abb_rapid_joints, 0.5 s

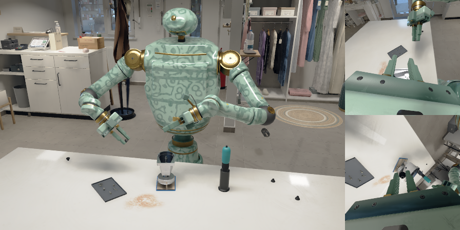R joints 26 52 -26 111 121 -91 11, 405 -197 166, -2 71 -70, -73 47 49, 18. L joints 43 37 -51 122 82 -56 -21, 428 -2 244, 24 -85 -46, -94 -9 -33, 30. Torso joints 341. Base. Camera 1554 244 735, -92 -18 -35, -19 98 0
T_ROB_R: MoveAbsJ [26.0,51.6,-25.9,110.6,121.1,-91.2,11.1], vmax, fine, tool0;
T_ROB_R: g_MoveTo 18.2;
T_ROB_L: MoveAbsJ [42.8,37.2,-50.5,121.7,82.2,-56.1,-20.8], vmax, fine, tool0;
T_ROB_L: g_MoveTo 30.3;
Set_torso [341.3];
Set_base [0.0,0.0,0.0];

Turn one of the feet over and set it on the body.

T_ROB_R: MoveAbsJ [30.1,40.3,-26.8,105.7,130.8,-80.7,26.0], vmax, fine, tool0;
T_ROB_R: g_MoveTo 16.1;
T_ROB_L: MoveAbsJ [42.7,37.2,-50.5,121.6,82.2,-56.1,-20.8], vmax, fine, tool0;
Set_base [0.0,-0.2,0.0];
